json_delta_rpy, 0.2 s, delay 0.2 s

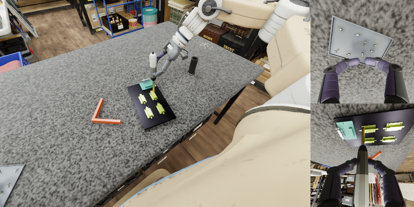R 464 -324 163, 26 57 -78, -92 39 -1, 20, tips 0 -18 145, 0 19 146. L 438 377 24, 1 -1 -100, -98 21 -1, 9, tips 0 13 130, 0 -13 130. Base. Head -37 52. Camera 88 -45 530, 49 -37 -79, -60 -80 0

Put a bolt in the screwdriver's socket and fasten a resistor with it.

{"right": {"position": {"x": 0.2, "y": -0.5, "z": -1.6}, "grip": 0.04}, "left": {"grip": 0.08}}
